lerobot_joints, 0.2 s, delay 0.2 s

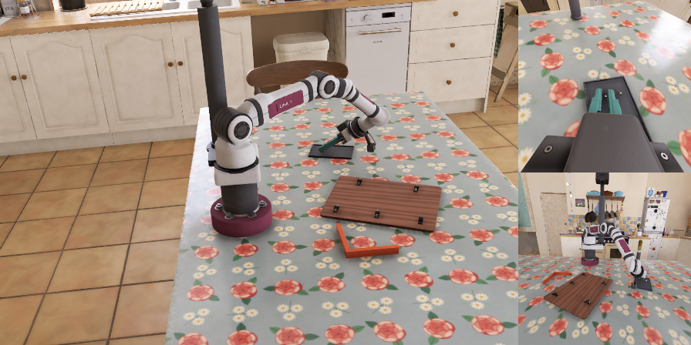R joints -32 77 53 17 98 -165, 289 393 23, -66 45 -61, 56 83 0, 10. Camera 45 -1306 819, 1 89 -46, 100 -4 -7
{"j1.pos": -32.4, "j2.pos": 77.1, "j3.pos": 53.0, "j4.pos": 17.4, "j5.pos": 98.3, "j6.pos": -164.8, "grip.pos": 13}

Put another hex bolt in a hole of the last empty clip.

{"j1.pos": -32.4, "j2.pos": 78.2, "j3.pos": 52.1, "j4.pos": 17.6, "j5.pos": 98.0, "j6.pos": -164.8, "grip.pos": 13}
